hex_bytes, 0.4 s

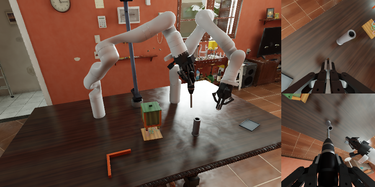R 245 285 737, 40 90 -14, 63 -16 76, 36. L 460 500 810, -32 90 -29, -88 -17 45, 2. Camera 665, -2 43 90, 100 5 0

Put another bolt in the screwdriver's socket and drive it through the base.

90652D4B462079FA10FFFA80BC682675D9E89CCFFF
